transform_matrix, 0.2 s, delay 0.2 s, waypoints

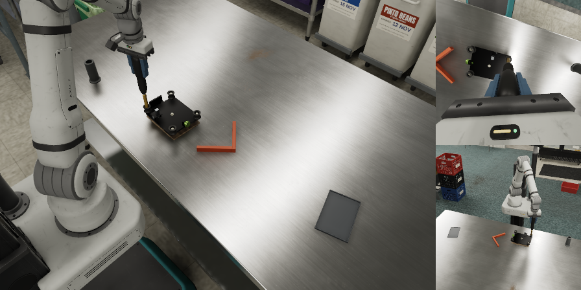R 453 258 207, -1 -1 -100, -29 96 0, 34. Base. Camera -43 -594 923, 47 46 -75, 70 -72 -1
matrix: -0.956 -0.292 -0.012 0.453 -0.292 0.956 -0.009 0.258 0.014 -0.005 -1.000 0.207; gripper: 0.034
base: 0.000 0.000 0.000

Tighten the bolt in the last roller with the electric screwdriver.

matrix: -0.957 -0.290 -0.015 0.453 -0.290 0.957 -0.008 0.258 0.017 -0.003 -1.000 0.217; gripper: 0.000
